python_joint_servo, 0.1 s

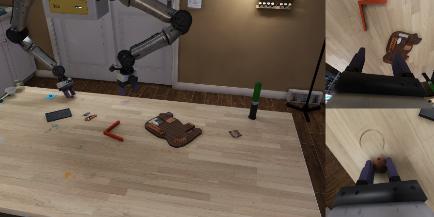R joints -16 39 -85 81 -62 -24 -110, -61 -177 786, 19 44 -88, 92 -39 1, 33. L joints -2 70 -49 129 41 -69 -66, 230 339 1035, -1 -1 -100, -84 54 0, 68. Torso joints 718. Base. Camera 1516 805 1780, -83 -18 -53, -21 98 0
right.servo_j([-0.283, 0.680, -1.491, 1.413, -1.075, -0.422, -1.924])
right.gripper.move(0.033)
left.servo_j([-0.028, 1.230, -0.857, 2.248, 0.708, -1.198, -1.145])
left.gripper.move(0.068)
torso.move(0.718)
base.move(0.000, 0.000, 0.000)

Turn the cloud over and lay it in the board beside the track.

right.servo_j([-0.279, 0.707, -1.509, 1.474, -1.019, -0.453, -1.978])
right.gripper.move(0.000)
left.servo_j([-0.043, 1.239, -0.855, 2.203, 0.824, -1.095, -1.197])
left.gripper.move(0.028)
